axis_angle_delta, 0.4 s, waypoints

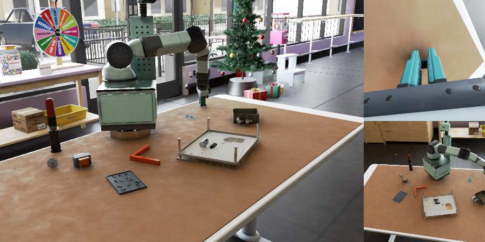R -455 388 22, -46 2 -89, -88 -16 45, 16. Camera 1654 178 572, -95 4 -30, 5 100 -2

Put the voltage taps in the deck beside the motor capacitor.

position: 0.0 0.0 0.1; rotation: 0.62 0.03 0.78 0.1; gripper: 1.0
